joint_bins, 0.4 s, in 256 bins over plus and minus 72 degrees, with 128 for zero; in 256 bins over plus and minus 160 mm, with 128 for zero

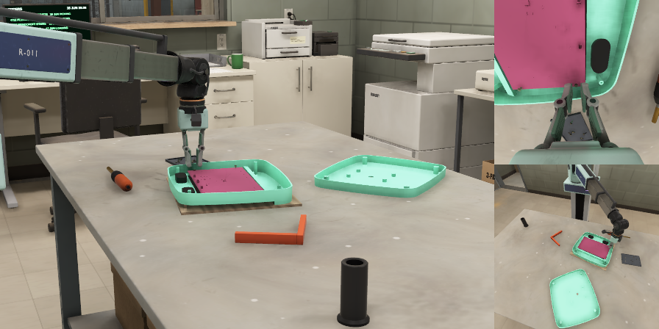R joints -37 81 158 158 -1 -81 -41, 661 454 56, 0 0 -100, -98 21 0, 14. Torso joints 675. Base. Camera 56 -1239 473, 40 89 -23, 91 -41 -1

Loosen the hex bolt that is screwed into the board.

128 127 128 128 128 129 128 38 128 128 128 128
